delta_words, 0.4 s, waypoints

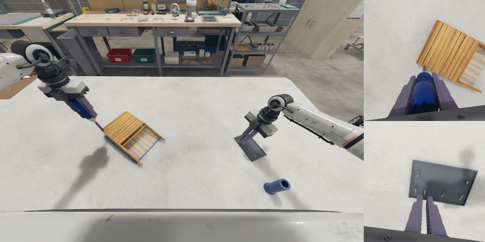R 325 572 318, -18 98 -7, 39 0 -92, 9. L -418 411 357, -1 100 0, 100 1 -1, 37. Base. Head 0 52. Camera 610, 0 79 62, 100 0 0

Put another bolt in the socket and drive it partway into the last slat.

R right 0 open 1 L left 2 near 1 tipaway 0 close 37 B500500500 E500501
